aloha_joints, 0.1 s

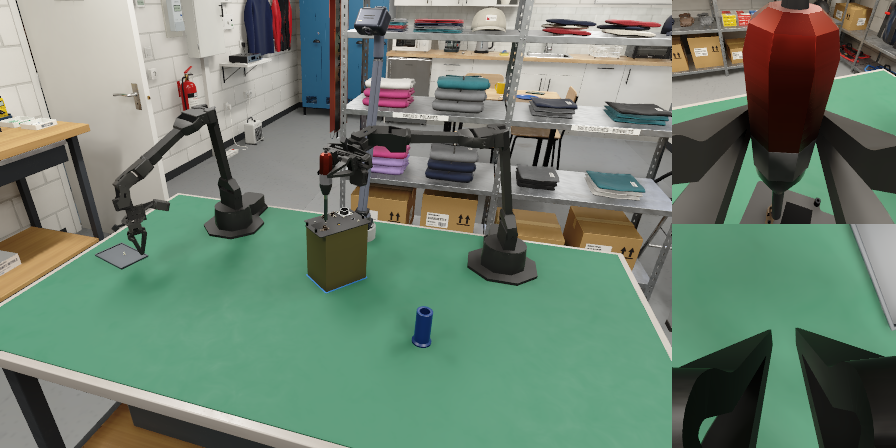R joints -26 8 112 15 61 11, 405 -586 826, 10 21 -97, -69 -69 -22, 14. L joints 79 12 78 -70 56 -100, 319 -24 1105, 87 -39 -29, -41 -91 1, 33. Camera 1341 318 1507, -85 -26 -45, -29 96 0
[1.377, 0.214, 1.369, -1.220, 0.977, -1.753, 0.50, -0.453, 0.146, 1.955, 0.268, 1.057, 0.192, 0.21]

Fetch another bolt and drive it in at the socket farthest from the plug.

[1.377, 0.214, 1.369, -1.220, 0.977, -1.753, 0.34, -0.521, 0.159, 1.943, 0.173, 1.057, 0.125, 0.21]
